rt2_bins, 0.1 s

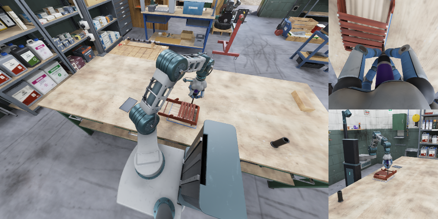R -114 -520 169, 2 -2 -100, -60 -80 1, 21, tips 0 -20 155, 19 0 156, 0 20 155, -19 0 154. Base. Head -75 54. Camera -41 93 775, 15 -57 -81, -97 -26 0

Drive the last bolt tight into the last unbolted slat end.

0 128 128 128 128 128 128 246 128 128 128 128 128 128 128 128 128 128 128 128 128 128 128 128 128
